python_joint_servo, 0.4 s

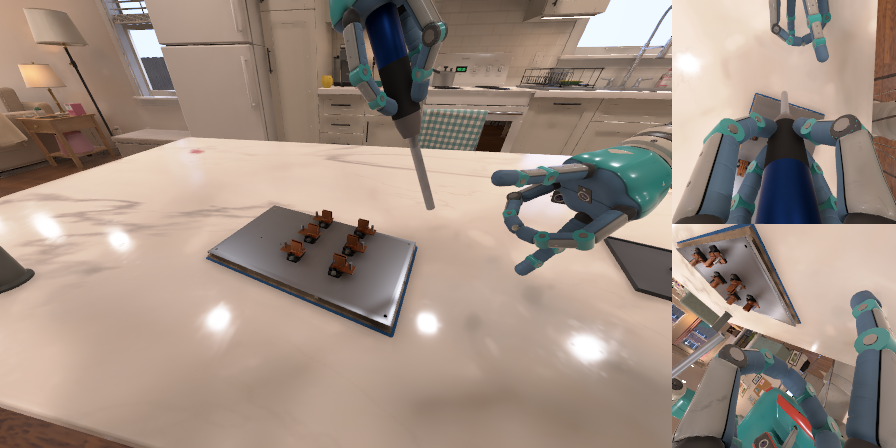R joints 24 39 -14 103 98 -89 -154, 390 -180 108, -17 80 -57, -98 -20 1, 0, tips 0 -5 111, 76 0 122, 0 6 111, -83 0 119. L joints 86 28 -60 86 -81 79 -63, 443 -40 239, -10 -41 -91, -72 -60 36, 23, tips 0 20 121, 17 0 122, 0 -17 122, -20 0 122. Torso joints 410. Base. Camera 166 7 261, 83 7 -56, 8 -100 0
right.servo_j([0.411, 0.676, -0.246, 1.799, 1.703, -1.562, -2.688])
right.gripper.move(0.000)
right.move_thumb(0.000, -0.005, 0.111)
right.move_index(0.076, 0.000, 0.122)
right.move_middle(0.000, 0.006, 0.111)
right.move_ring(-0.083, 0.000, 0.119)
left.servo_j([1.504, 0.493, -1.055, 1.510, -1.412, 1.387, -1.102])
left.gripper.move(0.023)
left.move_thumb(0.000, 0.020, 0.121)
left.move_index(0.017, 0.000, 0.122)
left.move_middle(0.000, -0.017, 0.122)
left.move_ring(-0.020, 0.000, 0.122)
torso.move(0.410)
base.move(0.000, 0.000, 0.000)

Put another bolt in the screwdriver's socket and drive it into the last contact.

right.move_thumb(0.000, 0.000, 0.108)
right.move_middle(0.000, -0.003, 0.104)
right.move_ring(-0.085, 0.000, 0.117)
left.servo_j([1.427, 0.492, -0.993, 1.594, -1.404, 1.230, -0.918])
left.gripper.move(0.009)
left.move_thumb(0.000, -0.007, 0.103)
left.move_index(-0.021, 0.000, 0.089)
left.move_middle(0.000, 0.022, 0.088)
left.move_ring(0.019, 0.000, 0.090)
